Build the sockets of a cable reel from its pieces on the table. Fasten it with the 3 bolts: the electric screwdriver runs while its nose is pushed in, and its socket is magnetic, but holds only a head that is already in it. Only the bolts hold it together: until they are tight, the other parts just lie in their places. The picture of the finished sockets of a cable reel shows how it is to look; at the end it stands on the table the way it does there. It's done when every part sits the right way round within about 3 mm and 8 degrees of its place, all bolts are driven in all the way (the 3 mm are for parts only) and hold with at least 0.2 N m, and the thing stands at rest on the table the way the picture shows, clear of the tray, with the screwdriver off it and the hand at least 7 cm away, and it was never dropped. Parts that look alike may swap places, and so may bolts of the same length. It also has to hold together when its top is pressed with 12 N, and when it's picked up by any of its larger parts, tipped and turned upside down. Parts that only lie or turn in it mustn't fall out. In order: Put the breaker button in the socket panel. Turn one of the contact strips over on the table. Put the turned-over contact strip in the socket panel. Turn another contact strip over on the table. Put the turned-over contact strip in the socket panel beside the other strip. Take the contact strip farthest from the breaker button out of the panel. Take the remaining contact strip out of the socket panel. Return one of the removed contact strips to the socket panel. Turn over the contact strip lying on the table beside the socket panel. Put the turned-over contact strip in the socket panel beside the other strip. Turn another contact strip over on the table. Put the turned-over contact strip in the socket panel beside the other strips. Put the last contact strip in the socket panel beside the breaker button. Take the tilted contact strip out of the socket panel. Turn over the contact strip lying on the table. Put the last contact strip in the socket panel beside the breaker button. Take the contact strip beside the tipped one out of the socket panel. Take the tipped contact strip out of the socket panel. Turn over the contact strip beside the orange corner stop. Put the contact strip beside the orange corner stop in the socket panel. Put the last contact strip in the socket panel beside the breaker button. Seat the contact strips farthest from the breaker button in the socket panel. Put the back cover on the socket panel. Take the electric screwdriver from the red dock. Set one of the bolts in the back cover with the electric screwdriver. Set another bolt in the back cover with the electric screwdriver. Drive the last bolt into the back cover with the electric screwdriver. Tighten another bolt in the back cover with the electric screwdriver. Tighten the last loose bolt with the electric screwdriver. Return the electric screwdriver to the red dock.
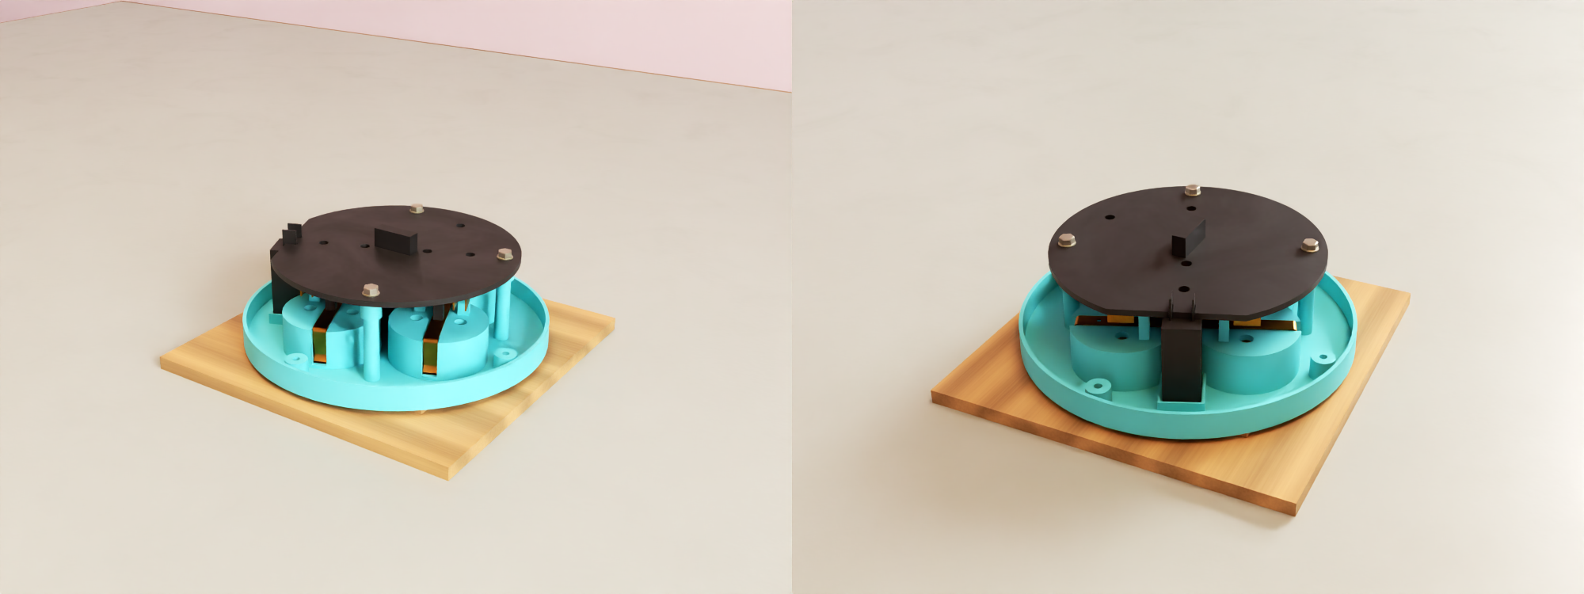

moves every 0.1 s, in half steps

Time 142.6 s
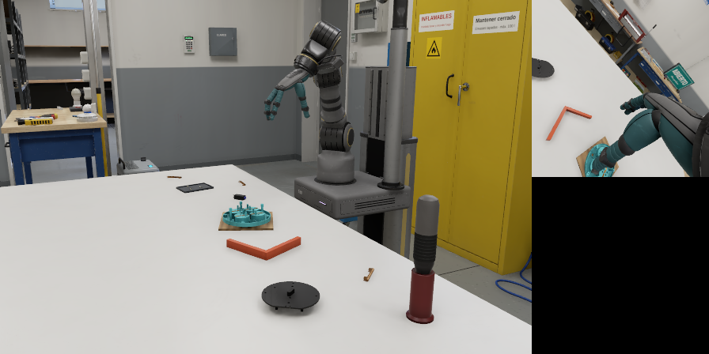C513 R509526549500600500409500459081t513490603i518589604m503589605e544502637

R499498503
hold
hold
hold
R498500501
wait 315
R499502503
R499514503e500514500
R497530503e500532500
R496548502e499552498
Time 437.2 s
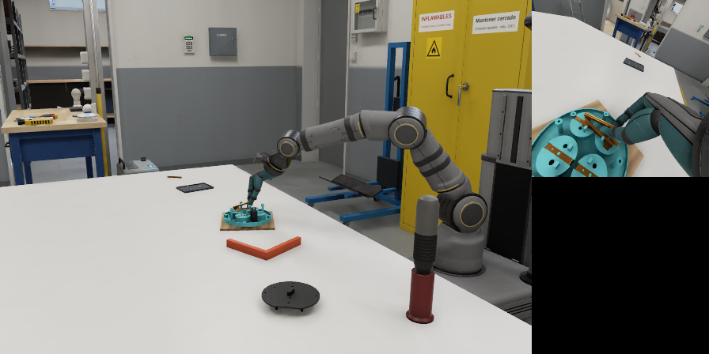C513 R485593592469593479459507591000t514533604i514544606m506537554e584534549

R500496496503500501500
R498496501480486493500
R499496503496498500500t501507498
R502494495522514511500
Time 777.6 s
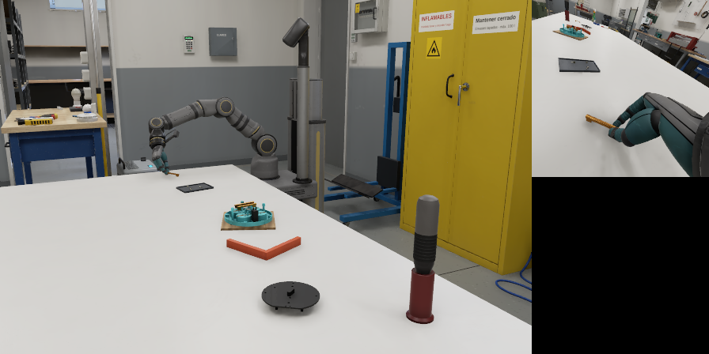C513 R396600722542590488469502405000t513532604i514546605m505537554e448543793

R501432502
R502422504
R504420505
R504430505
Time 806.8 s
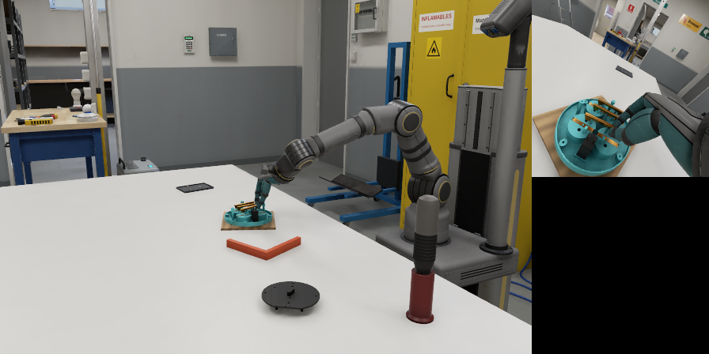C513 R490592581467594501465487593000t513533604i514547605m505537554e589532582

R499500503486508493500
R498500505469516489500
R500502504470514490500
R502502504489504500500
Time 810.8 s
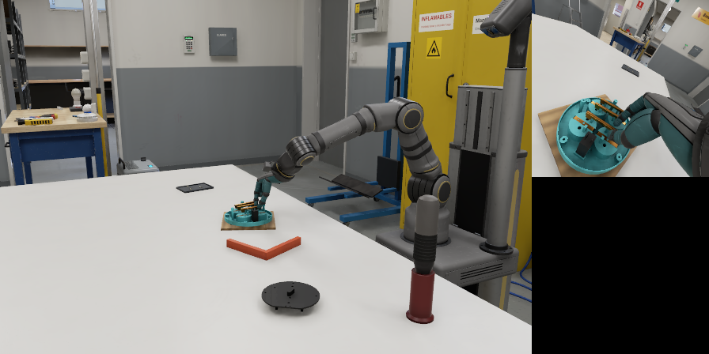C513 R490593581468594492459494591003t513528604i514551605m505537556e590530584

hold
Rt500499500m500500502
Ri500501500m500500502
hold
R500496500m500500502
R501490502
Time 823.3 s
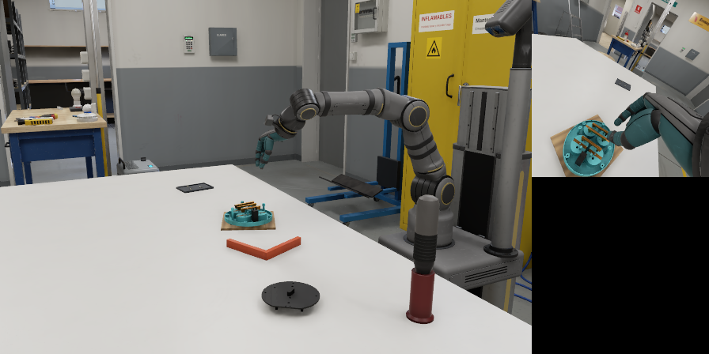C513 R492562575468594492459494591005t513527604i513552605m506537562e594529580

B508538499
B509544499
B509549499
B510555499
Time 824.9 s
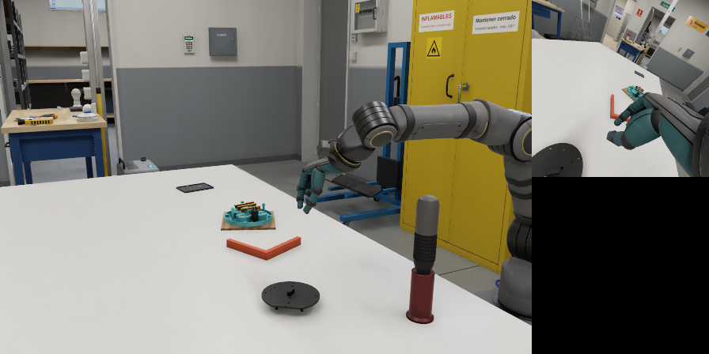C513 R514562473468594492461494592005t513527604i513552605m506537562e616529477

B512564499
B512560498
B511555498
B510549499
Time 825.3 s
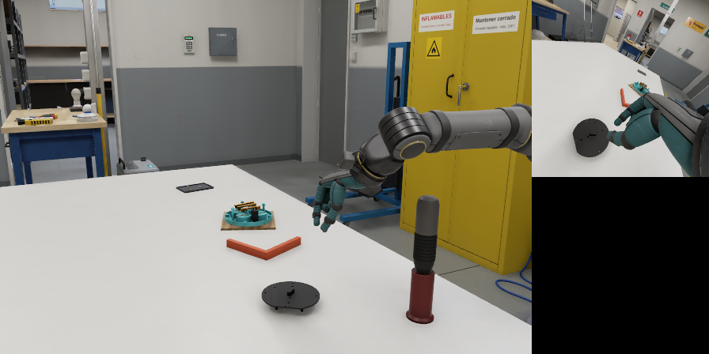C513 R520562448468594493461494592005t513527604i513552605m506537562e621529452

B508543499
B507538499
B506532499
B505524500
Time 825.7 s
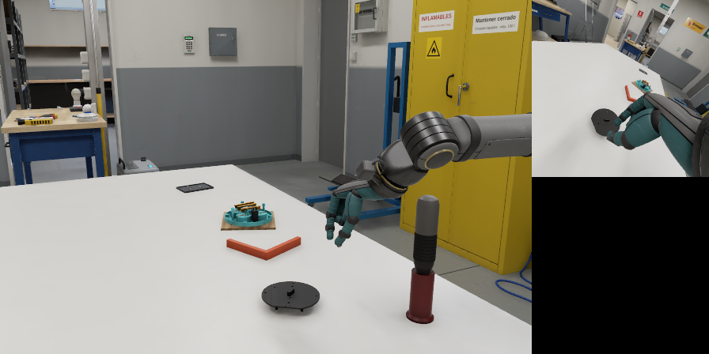C513 R523562432468594493461494592005t513527604i513552605m506537562e625529436

B503517500
B502510500
hold
hold
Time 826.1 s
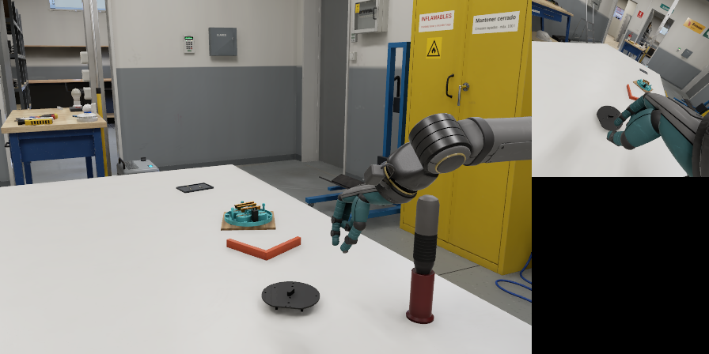C513 R524562427468594493461494592005t513527604i513552605m506537562e626529431

hold
hold
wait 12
Rt500498500i500501500
R505500496502490499500
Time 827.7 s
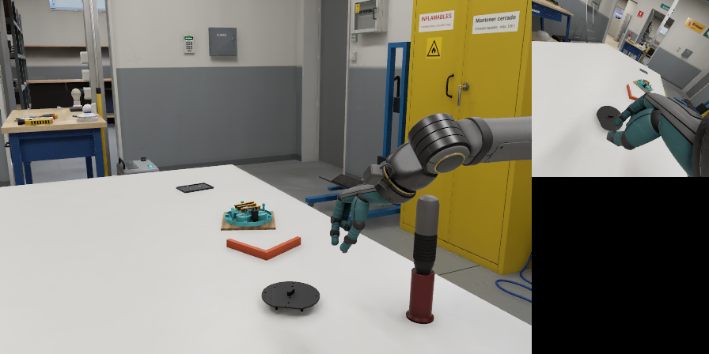C513 R524562428468594493461494592006t513526604i513553605m506537562e626529431

R510498487504478500500
R519498477506460500500
R524500469510444498500
R529500465512434497500
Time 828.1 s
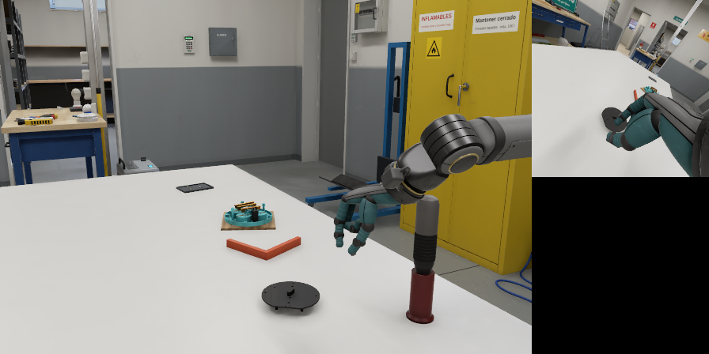C513 R526562425470595490445491583008t513525604i513553605m506537562e631526434

R530500462513430499500
R530498462513430499500
R530498462511430500500
R528498463510430498500
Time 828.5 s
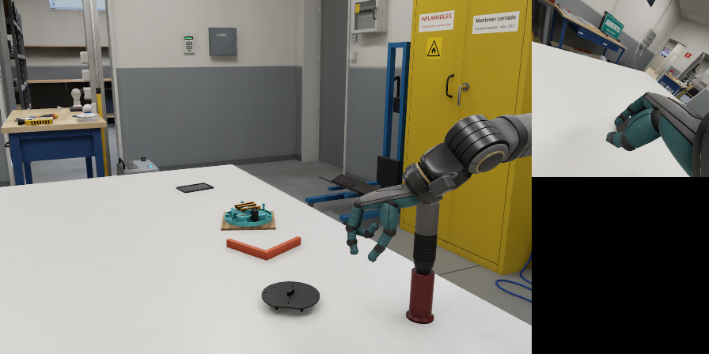C513 R531562418475596486417486554008t513525604i513553605m506537562e640523440

R528498463512430497500
R527498461513430499500
R529500460513430499500
R529500460513430499500
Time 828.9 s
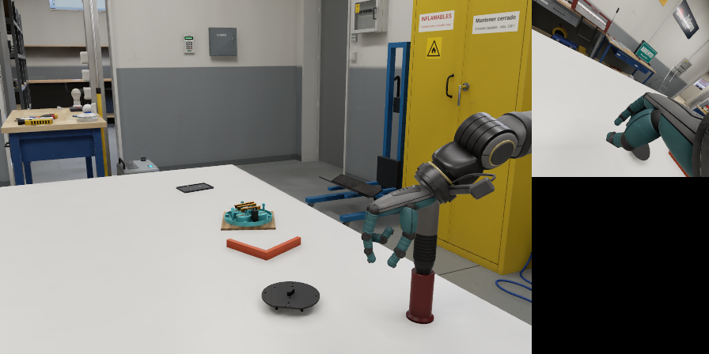C513 R536562411482597485402485515008t513525604i513553605m506537562e645522443

R529502460512430497500
R527500461512428497500
R527500461512428497500
R527500461513428499500
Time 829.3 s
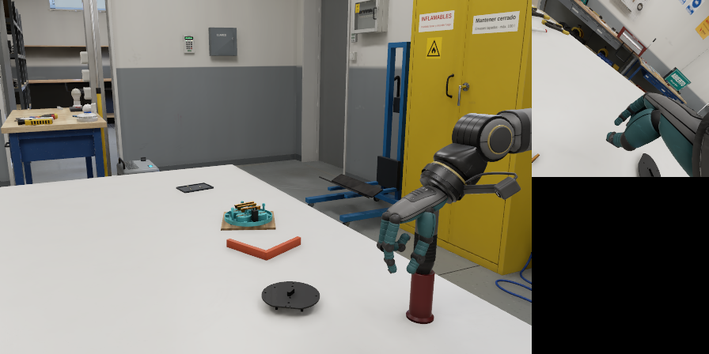C513 R542562404490598486404486474008t513525604i513553605m506537562e646522444

R531500459511428500500
R533500459511428500500
R535502458512428497500
R532504457513430499500
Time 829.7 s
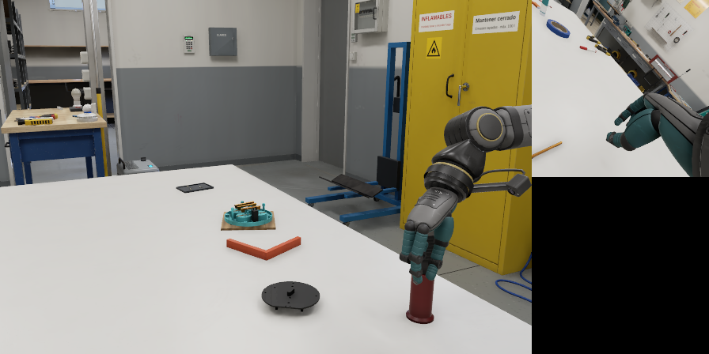C513 R547562397495599490423490437008t513525604i513553605m506537562e644522443

R529510460512430497500
R524520462512430497500
R519534466512428497500
R517556472513430499500
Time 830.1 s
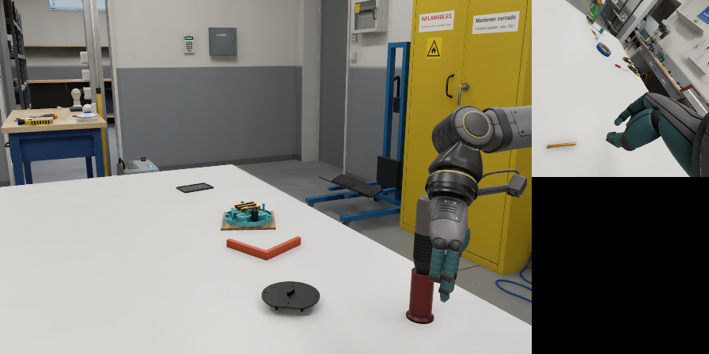C513 R552565391499600496454496411008t513525604i513553605m506537562e638524439

R513580480513430499500
R510602487511434500500
R507616495510438498500
R504614500508446499500
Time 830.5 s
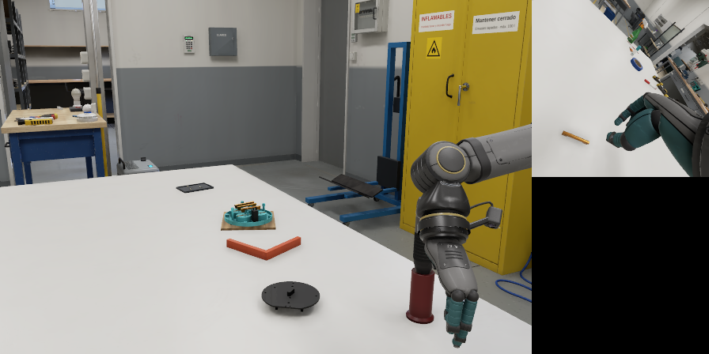C513 R554581388499600503491503400008t513525604i513553605m506537562e629527435

R503600501508452499500
R503576501506464500500
R502550499504476498500
R500526500502486499500
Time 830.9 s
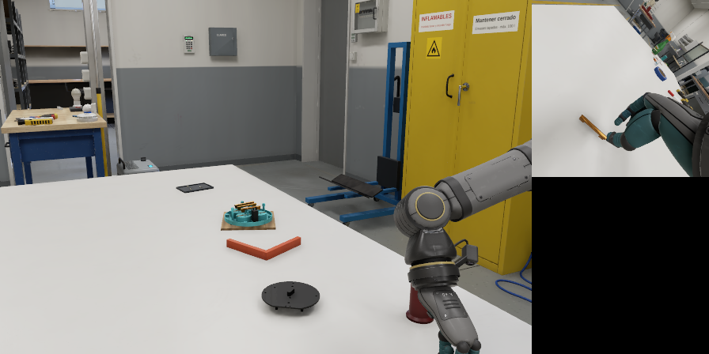C513 R555595388499600506514507401008t513525604i513553605m506537562e623530432

R500510500
hold
hold
hold
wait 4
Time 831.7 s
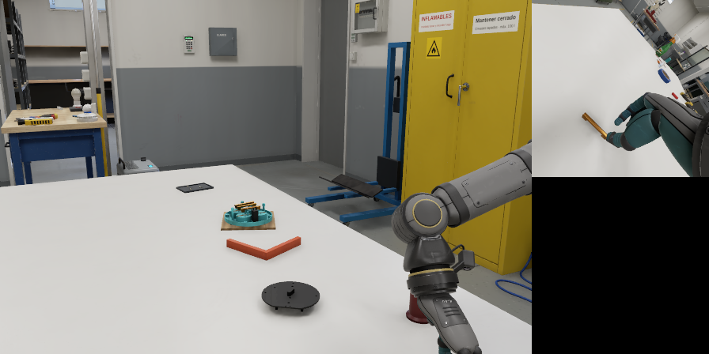C513 R555596388499600507517507402008t513525604i513553605m506537562e622531432

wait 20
R496502502501500493500t500502500i500498500
R495504504501502482500t501511497i501489497m500500499
R491506506502502469500t502521493i503480492m500500497
R490508506501502459500t503524490i505478489
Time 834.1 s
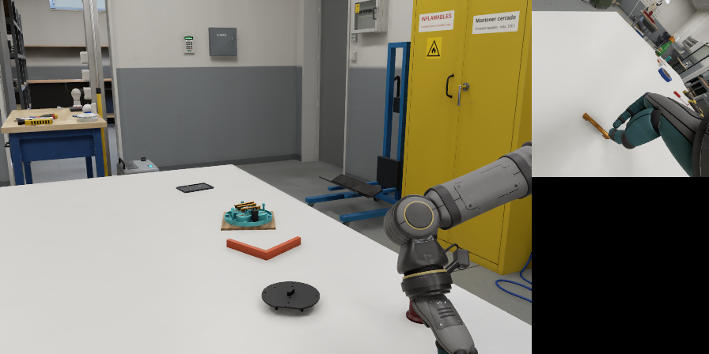C513 R555597388507599508517506402000t513534602i514543603m506537561e618533431

R489510505501502454500t499493503i498508503m500500502
R487512505502502452500i499509503m500500502
R491514504502502456500t500493502
R491520504501502465500m500500501
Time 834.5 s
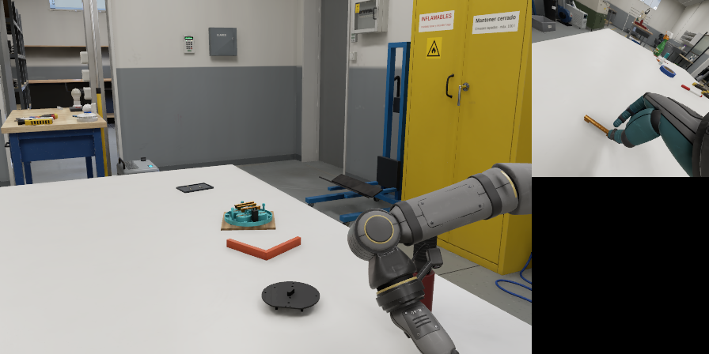C513 R554598389533594509517503402002t513529605i513550605m506537562e606543429

R493522503501502476500
R497524503
R499520503500500494500
R501512502
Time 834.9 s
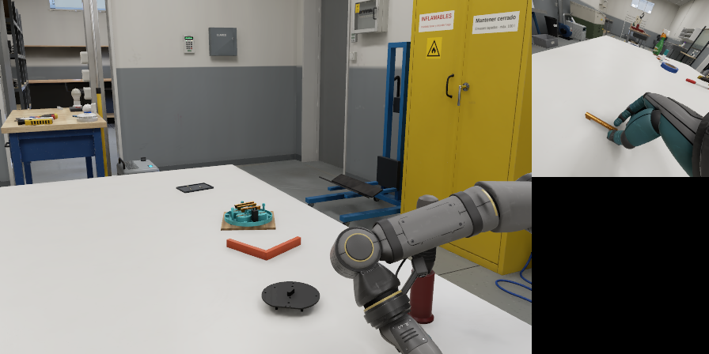C513 R554602389543590509517502401004t513528604i513551605m506537563e602549428

R500506500
hold
hold
hold
Rt499499500
Ri499500500
hold
hold
hold
R501500502t499500500
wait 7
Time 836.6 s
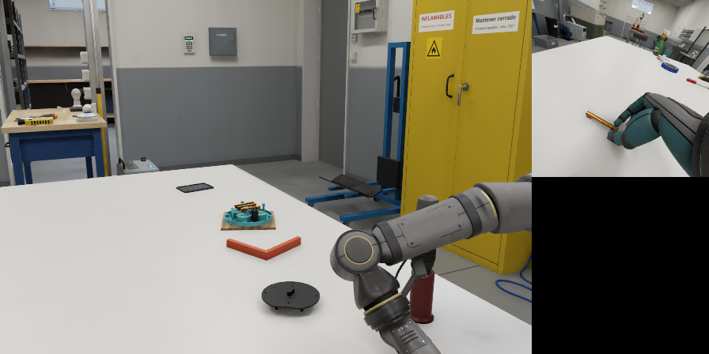C513 R554603389543590509517501401004t513528604i513551605m506537563e602549429

hold
Rt499499501i499500501
hold
hold
Ri500501500
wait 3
Rt500499500
hold
Rt500498499
Ri500500499
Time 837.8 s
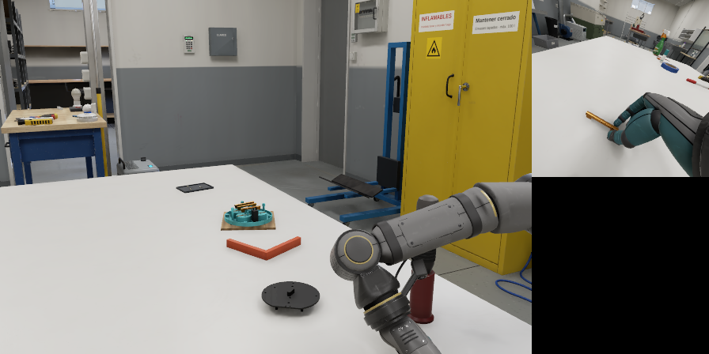C513 R554602389543590509517501401004t513528605i513551606m506537563e602549429

hold
Rt500501500
Rt500499500
Rt501507498i501493498m500500499
Rt502515495i503485494m500500497
